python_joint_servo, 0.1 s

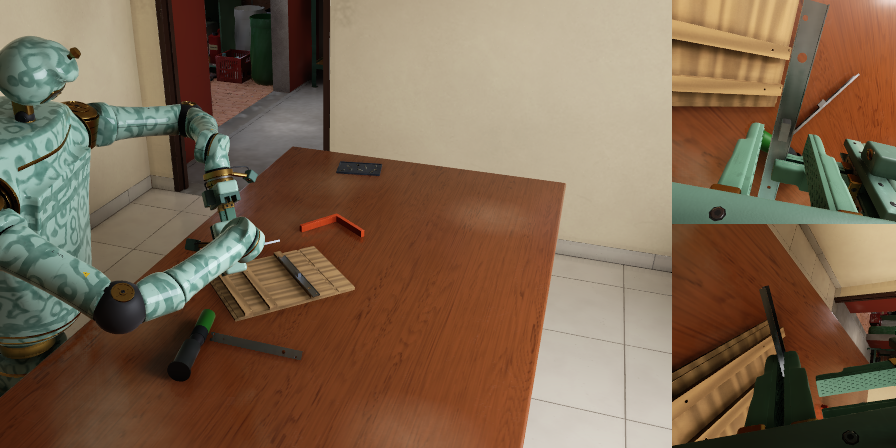R joints 75 19 -71 83 138 -83 -134, 453 63 146, -41 71 -57, -29 49 82, 3. L joints 86 51 -79 123 97 -75 -57, 478 109 170, 26 -46 -85, 42 -74 53, 35. Torso joints 260. Base. Camera 792 -1332 937, -5 89 -45, 100 6 1
right.servo_j([1.303, 0.329, -1.247, 1.443, 2.406, -1.454, -2.346])
right.gripper.move(0.003)
left.servo_j([1.500, 0.894, -1.372, 2.149, 1.685, -1.303, -1.002])
left.gripper.move(0.035)
torso.move(0.260)
base.move(0.000, 0.000, 0.000)

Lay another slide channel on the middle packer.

right.gripper.move(0.000)
left.servo_j([1.489, 0.870, -1.383, 2.133, 1.660, -1.304, -0.993])
